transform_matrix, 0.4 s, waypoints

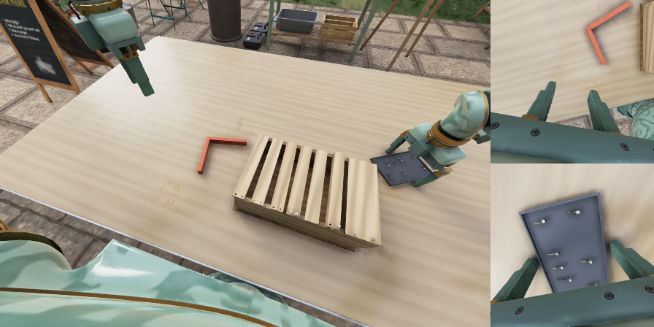R 611 -341 12, 0 0 -100, -86 -51 0, 110. L 451 330 245, -1 0 -100, -50 -86 1, 49. Base. Head 18 57. Camera 196 22 461, 52 17 -84, 31 -95 0
right matrix: 0.508 -0.861 0.002 0.611 -0.861 -0.508 -0.004 -0.341 0.004 0.000 -1.000 0.012; gripper: 0.110
left matrix: 0.864 -0.503 -0.007 0.451 -0.503 -0.864 -0.003 0.330 -0.004 0.006 -1.000 0.245; gripper: 0.049
base: 0.000 0.000 0.000
head: 0.313 0.993

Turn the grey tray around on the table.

right matrix: 0.508 -0.861 0.001 0.612 -0.861 -0.508 -0.004 -0.341 0.004 0.001 -1.000 0.024
left matrix: 0.864 -0.503 -0.006 0.452 -0.503 -0.864 -0.003 0.331 -0.004 0.006 -1.000 0.245
